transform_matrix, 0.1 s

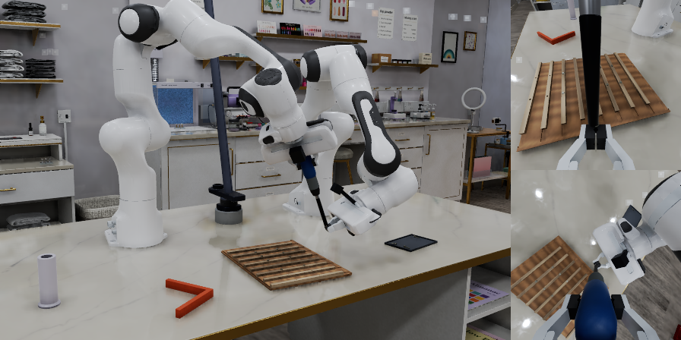R 475 -34 282, -12 55 -82, 75 60 29, 34. L 498 41 94, -30 -83 -47, -94 34 1, 2. Camera 1574 -922 509, -82 54 -17, 55 84 1
right matrix: -0.655 0.745 -0.122 0.475 0.579 0.600 0.553 -0.034 0.485 0.291 -0.824 0.282; gripper: 0.034
left matrix: -0.154 -0.940 -0.305 0.498 -0.440 0.341 -0.831 0.041 0.885 0.007 -0.466 0.094; gripper: 0.002

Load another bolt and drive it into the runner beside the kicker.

right matrix: -0.656 0.745 -0.122 0.474 0.577 0.599 0.555 -0.035 0.487 0.293 -0.823 0.283; gripper: 0.000
left matrix: -0.154 -0.940 -0.305 0.498 -0.434 0.341 -0.834 0.039 0.888 0.003 -0.461 0.098; gripper: 0.003
